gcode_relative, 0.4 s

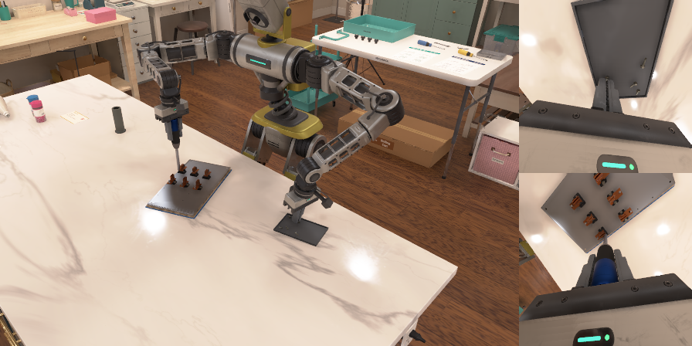R 403 -139 930, 1 2 -100, 100 -5 1, 31. L 330 364 777, -3 -20 -98, 99 -16 0, 2. Base. Camera 1246 1035 1683, -62 -56 -54, -67 74 0

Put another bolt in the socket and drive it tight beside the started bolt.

T1 G91 G1 X1.3 Y1.8 Z19.3 A0.0 B0.0 C0.0 S0.0
T2 G91 G1 X-0.6 Y-4.3 Z17.7 A-1.7 B-1.6 C-4.5 S0.1
